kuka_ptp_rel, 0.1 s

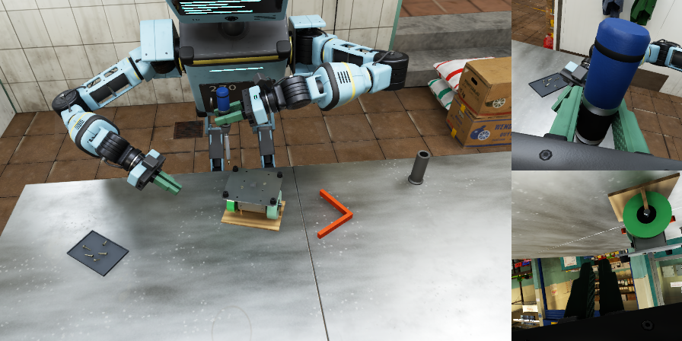R joints 81 64 -52 112 105 -40 -37, 546 -195 135, 40 79 -47, -90 44 -3, 7. L joints 132 38 -90 111 -43 23 -41, 477 -55 321, 3 -97 -25, -100 -3 0, 31. Torso joints 334. Base. Camera 1383 -8 948, -74 3 -67, 7 100 -3

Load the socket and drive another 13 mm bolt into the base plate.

R: PTP_REL {A1 2.17, A2 -0.75, A3 -0.55, A4 -2.98, A5 -0.69, A6 -5.10, A7 -0.90}
R: GRIP(8.5)
L: PTP_REL {A1 -0.63, A2 0.78, A3 -0.15, A4 0.93, A5 -0.34, A6 -0.32, A7 -0.35}
L: GRIP(0.4)
